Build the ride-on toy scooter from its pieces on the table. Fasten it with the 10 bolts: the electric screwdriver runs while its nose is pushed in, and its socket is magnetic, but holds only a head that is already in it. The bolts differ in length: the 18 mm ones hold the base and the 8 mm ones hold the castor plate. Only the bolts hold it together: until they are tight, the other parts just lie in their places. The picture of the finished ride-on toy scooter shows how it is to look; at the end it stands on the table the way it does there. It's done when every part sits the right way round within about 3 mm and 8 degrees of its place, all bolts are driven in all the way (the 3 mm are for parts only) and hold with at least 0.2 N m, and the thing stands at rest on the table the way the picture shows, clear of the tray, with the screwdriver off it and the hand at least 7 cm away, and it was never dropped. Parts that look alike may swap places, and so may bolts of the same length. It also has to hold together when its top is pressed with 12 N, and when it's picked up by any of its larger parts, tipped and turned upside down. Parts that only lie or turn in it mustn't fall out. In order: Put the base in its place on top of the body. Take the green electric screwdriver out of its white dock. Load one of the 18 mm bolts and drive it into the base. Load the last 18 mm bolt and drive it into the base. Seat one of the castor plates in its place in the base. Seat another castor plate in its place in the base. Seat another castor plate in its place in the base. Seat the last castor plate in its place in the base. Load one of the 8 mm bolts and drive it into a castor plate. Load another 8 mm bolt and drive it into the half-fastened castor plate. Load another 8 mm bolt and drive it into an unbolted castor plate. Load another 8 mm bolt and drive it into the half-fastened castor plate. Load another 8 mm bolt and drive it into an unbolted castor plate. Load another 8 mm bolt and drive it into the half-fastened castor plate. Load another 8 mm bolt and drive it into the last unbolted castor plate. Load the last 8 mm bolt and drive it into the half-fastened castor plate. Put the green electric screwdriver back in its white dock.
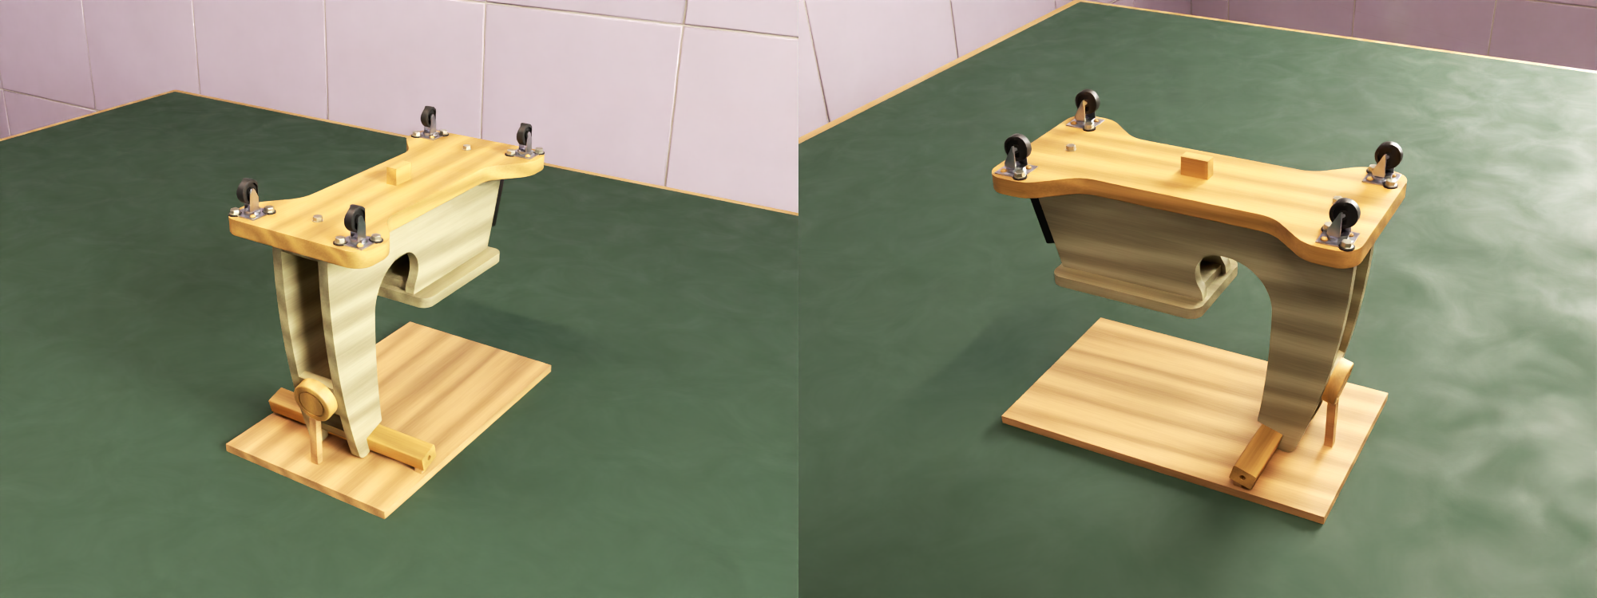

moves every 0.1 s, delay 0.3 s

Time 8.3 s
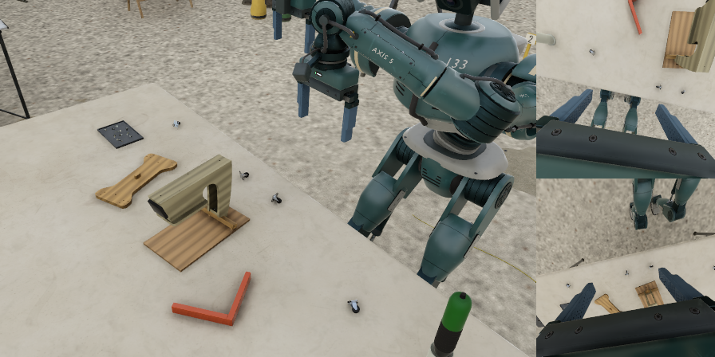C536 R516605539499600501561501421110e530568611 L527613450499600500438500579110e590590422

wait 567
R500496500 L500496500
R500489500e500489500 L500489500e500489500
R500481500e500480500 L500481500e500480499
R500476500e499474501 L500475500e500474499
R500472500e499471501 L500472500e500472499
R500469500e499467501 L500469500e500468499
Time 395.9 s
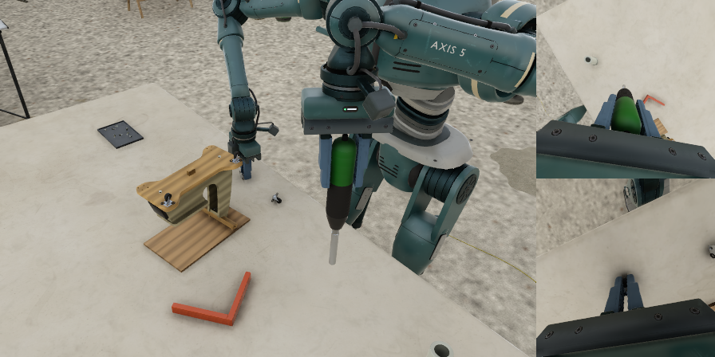C536 R484697523501600501547500412008e475593579 L524595379501599485400500497034e597558381

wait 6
R500496501
R500489501
R499478498496504500500
R497467494491511498500
R494458489486519496500
R490452483482524493500
R488450478480526491500
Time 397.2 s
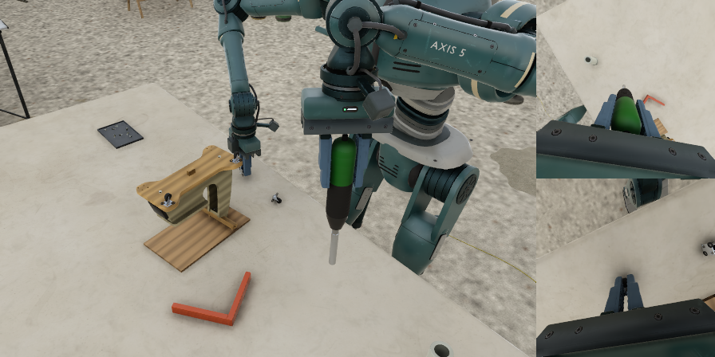C536 R484692523501600499545499411008e476591583 L524595379501599485400500497034e597558381

R488449476480526489500
R488450475480526486500
R484451475480525483500
R480455472479525480500
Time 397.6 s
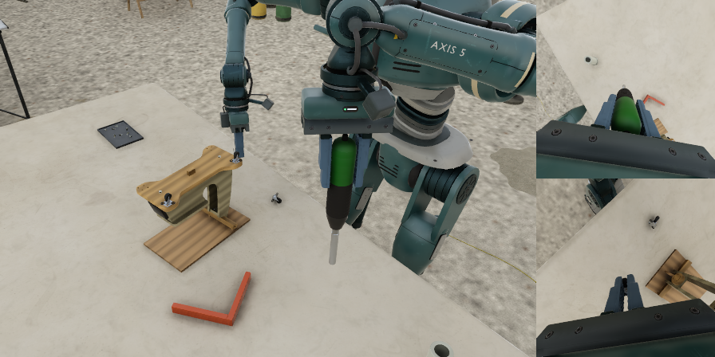C536 R480673516504596474513473405008e485584597 L524595379501599485400500497034e597558381

R478459466478525478500
R476469460478524476500
R474480456479521474500
R471488455480519473500
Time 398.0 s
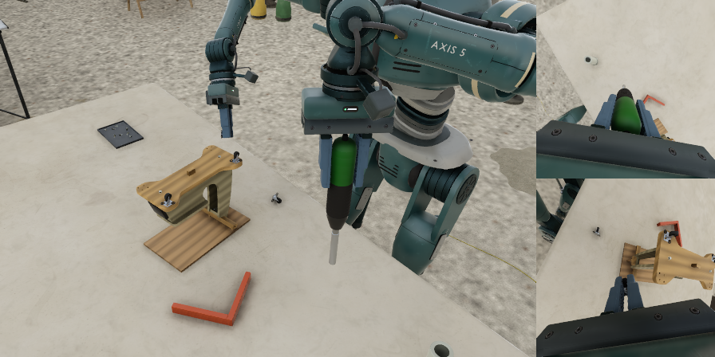C536 R474652506510582444470449420008e491581603 L524595379501599485400500497034e597558381

R468491456482516473500
R468494456482513473500
R469495455482511472500
R470496454483510471500
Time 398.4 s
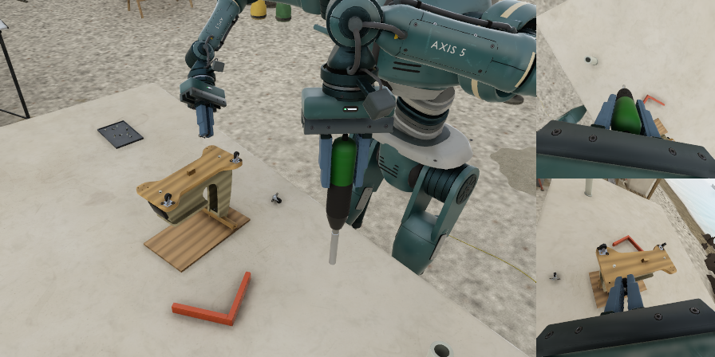C536 R462642488513556418429448453008e484583596 L524595379501599485400500497034e597558381

R470495455483507471500
R478499457484505473500
R488505459487503478500e496530454
R496508466492502486500
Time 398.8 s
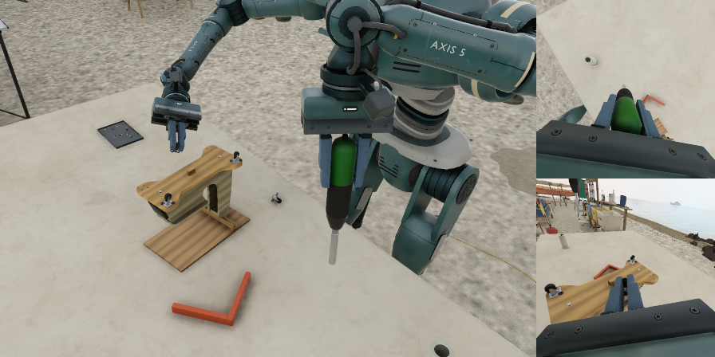C536 R448639469515526405406473478008e476596581 L524595379501599485400500497034e597558381

R500508477496500494500
R501505489499500498500
hold
hold
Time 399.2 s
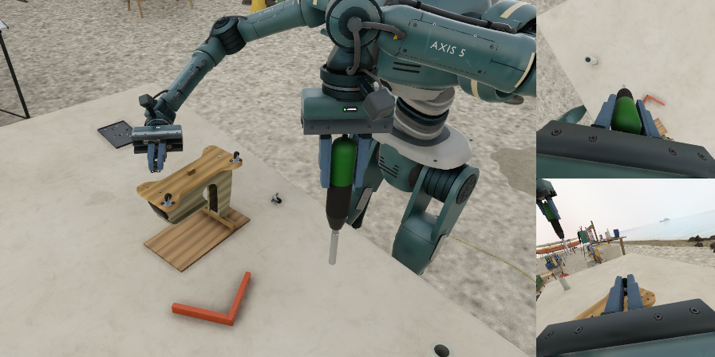C536 R440640452514503401401500486008e473608562 L524595379501599485400500497034e597558381

R501500500
hold
hold
hold
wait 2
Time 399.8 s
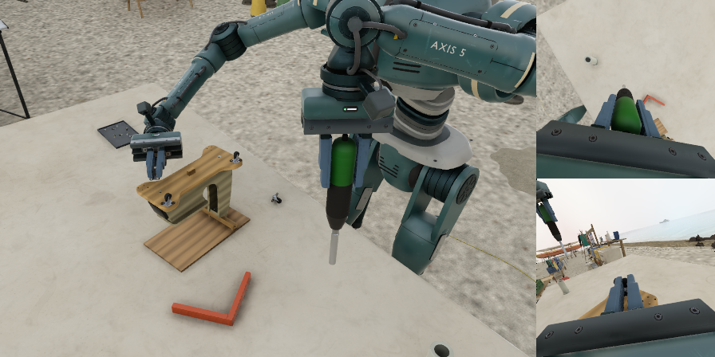C536 R441641449514501401401501486008e473610559 L524595379501599485400500497034e597558381

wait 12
R500501500
R500503501
R500505501
R500506501
R500506501
R500506501
R500506501
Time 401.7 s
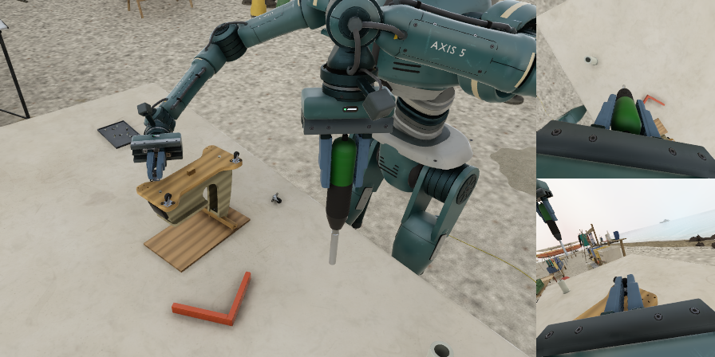C536 R440642450514501401401501486008e474610559 L524595379501599485400500497034e597558381

R500506501
R499505501
R499505500
R500505500
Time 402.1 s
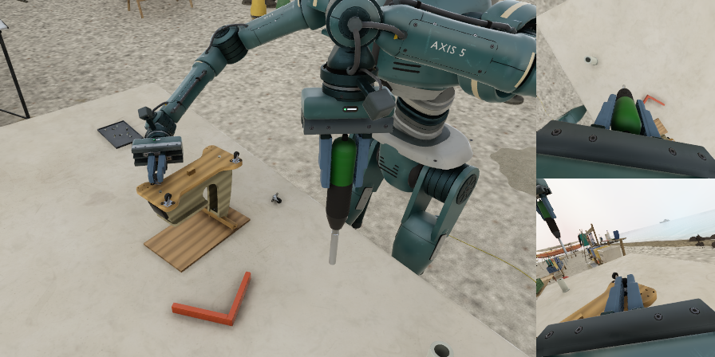C536 R440645450514501401401501486008e474611558 L524595379501599485400500497034e597558381

R500505501
R500505501
R500500500
hold
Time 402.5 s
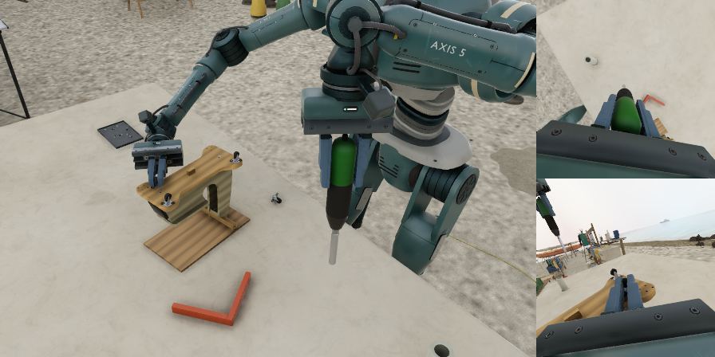C536 R440647450514501401401501486008e474613557 L524595379501599485400500497034e597558381

hold
hold
hold
hold
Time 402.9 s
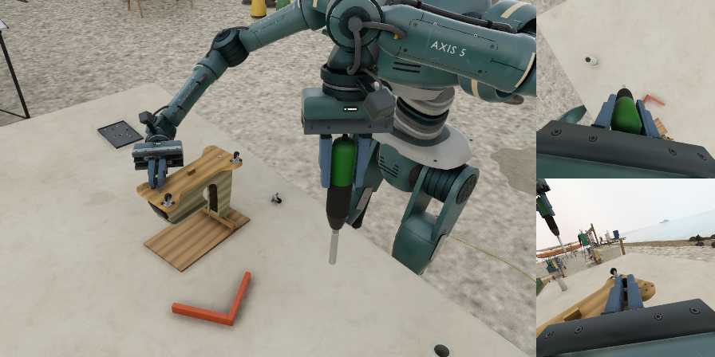C536 R440648450514501401401501486008e475613557 L524595379501599485400500497034e597558381

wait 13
R500500501500500500526
hold
hold
hold
hold
hold
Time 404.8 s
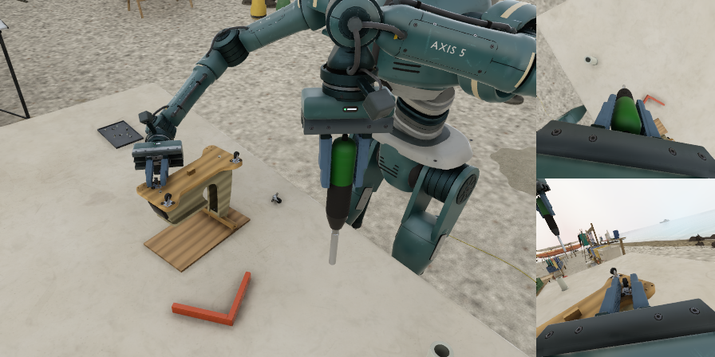C536 R440648450514501401401501486027e475613557 L524595379501599485400500497034e597558381

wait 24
R500500500501500498500
R500500501504500494500
R500500501509501488500
R500500502515502480500
R500499502519504472500
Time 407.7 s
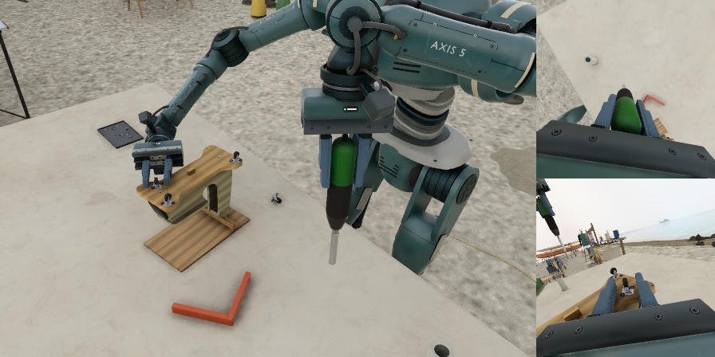C536 R440648450514502401401503486034e475613557 L524595379501599485400500497034e597558381

R499499503523507467500
R500502504525510466500e488458499
R501504506525512466500
R502505506525514466500
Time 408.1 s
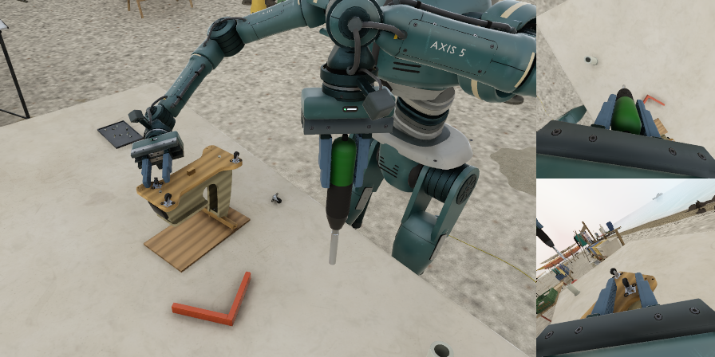C536 R440647451514516402406533492034e472605559 L524595379501599485400500497034e597558381

R503506506525517466500
R503506506526520467500
R503505506526522469500e500458476
R503504505525524471500e502464475
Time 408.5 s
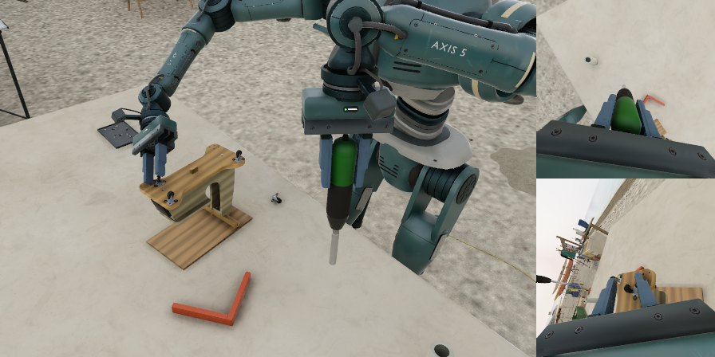C536 R439645451512541410434571524033e467587557 L524595379501599485400500497034e597558381

R503501503524526473500e505468473
R503499501523528475500e507469470
R501497500522530478500e509473469
R500496499522531480500
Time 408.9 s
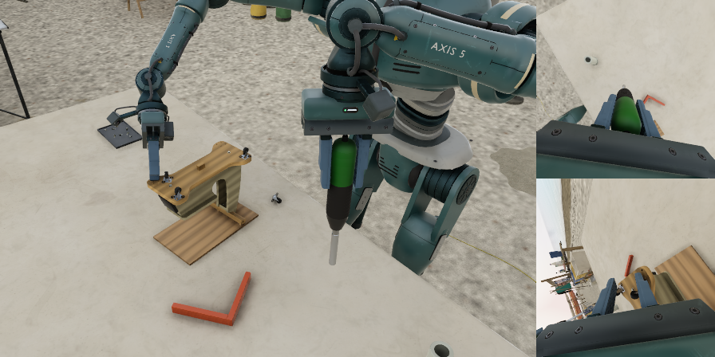C536 R439646453509565425484576563033e466569548 L524596379501599485400500497034e597558381

R500498500522532482500
R500497499521534485500
R501499499521536487500
R501499498520538489500
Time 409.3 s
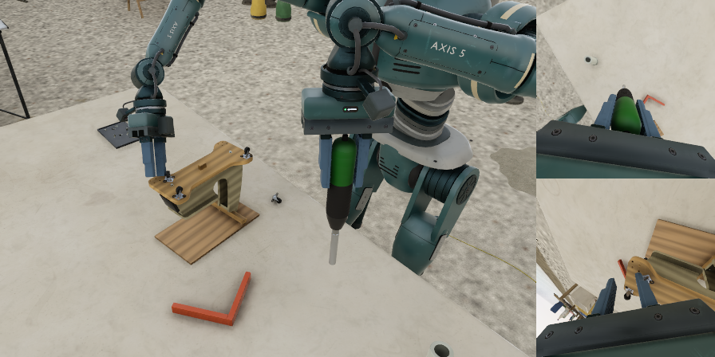C536 R439645453507585448544544578034e470557533 L524595379501599485400500497034e597558381

R501500498520539492500
R500500498519538494500e508507472
R500500498518536497500e506512475
R500499499515531499500e505514479
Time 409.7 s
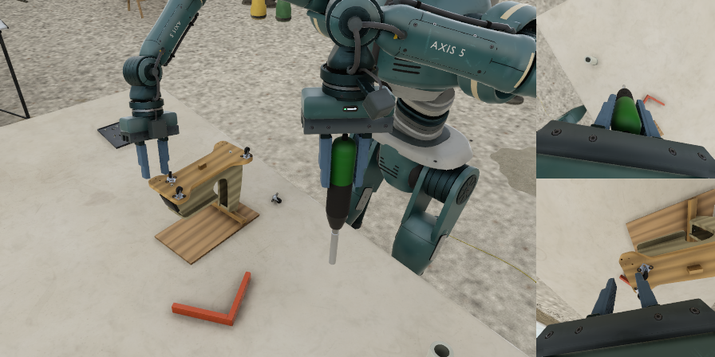C536 R439645453503595470581515557034e473556524 L524595379501599485400500497034e597558381

R500500500510522500500
R500500500506513500500e502509493
R500499500503506500500
hold
